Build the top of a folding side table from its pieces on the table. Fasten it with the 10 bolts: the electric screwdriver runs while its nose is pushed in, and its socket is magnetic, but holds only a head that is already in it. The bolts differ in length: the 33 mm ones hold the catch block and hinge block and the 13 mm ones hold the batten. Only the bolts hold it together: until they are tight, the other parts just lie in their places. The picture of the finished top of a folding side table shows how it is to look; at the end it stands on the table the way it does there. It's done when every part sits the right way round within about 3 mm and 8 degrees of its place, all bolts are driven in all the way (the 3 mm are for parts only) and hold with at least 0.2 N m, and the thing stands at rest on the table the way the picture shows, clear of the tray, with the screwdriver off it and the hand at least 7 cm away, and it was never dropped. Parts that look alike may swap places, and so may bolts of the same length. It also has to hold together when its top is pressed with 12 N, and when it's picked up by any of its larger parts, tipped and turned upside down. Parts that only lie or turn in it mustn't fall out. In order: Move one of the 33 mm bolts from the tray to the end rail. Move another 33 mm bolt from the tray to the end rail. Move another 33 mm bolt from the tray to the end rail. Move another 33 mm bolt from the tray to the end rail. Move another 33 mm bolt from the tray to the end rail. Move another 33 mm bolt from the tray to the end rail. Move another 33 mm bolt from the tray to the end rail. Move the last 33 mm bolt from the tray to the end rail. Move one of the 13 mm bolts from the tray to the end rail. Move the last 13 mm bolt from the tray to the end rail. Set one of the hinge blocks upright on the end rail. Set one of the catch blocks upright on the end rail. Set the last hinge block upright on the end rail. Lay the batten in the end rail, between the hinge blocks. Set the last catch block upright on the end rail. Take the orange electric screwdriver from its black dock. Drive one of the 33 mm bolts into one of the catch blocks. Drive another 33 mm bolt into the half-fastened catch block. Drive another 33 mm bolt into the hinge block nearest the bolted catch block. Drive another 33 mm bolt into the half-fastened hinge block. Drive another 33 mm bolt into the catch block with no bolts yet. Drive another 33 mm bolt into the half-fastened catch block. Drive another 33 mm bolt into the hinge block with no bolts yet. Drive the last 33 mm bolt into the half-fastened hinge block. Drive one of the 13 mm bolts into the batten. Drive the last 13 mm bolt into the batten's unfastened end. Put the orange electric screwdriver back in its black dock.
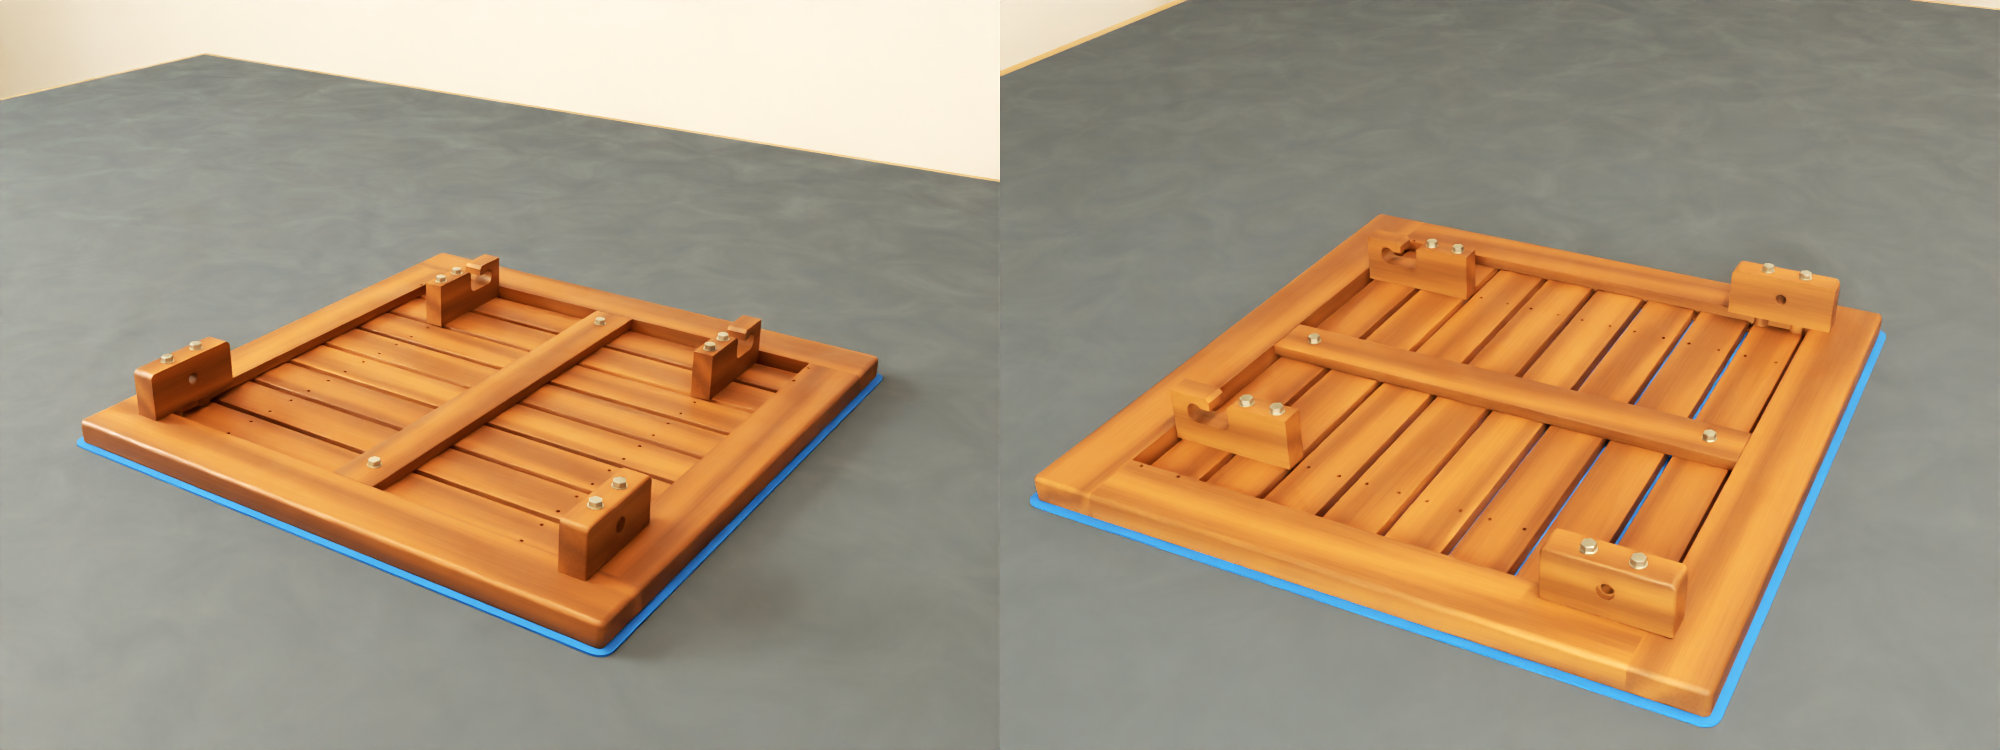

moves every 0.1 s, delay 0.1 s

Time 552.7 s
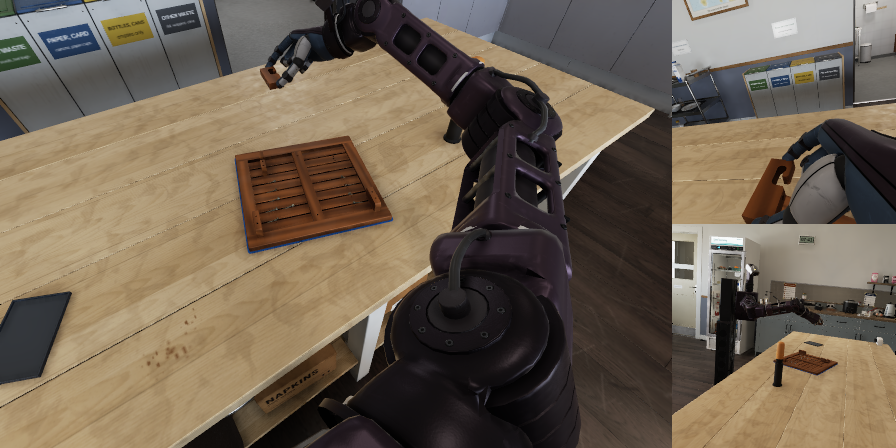C550 R472566393427561469460500592038t513505605i513574606m506538553r492536547l482535542e552557333 E449550

hold
hold
hold
hold
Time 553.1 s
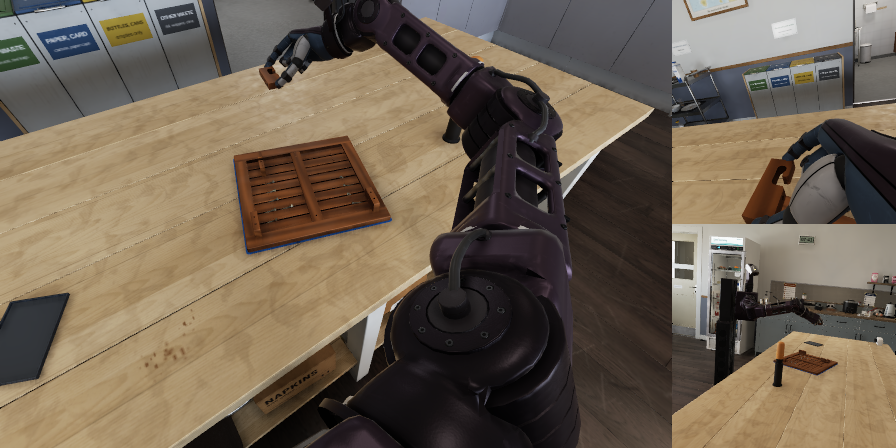C550 R472566393427561469460500592038t513505605i513574606m506538553r492536547l482535542e552557333 E449550

hold
hold
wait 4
R500498500501500498500
R502495502502500495500
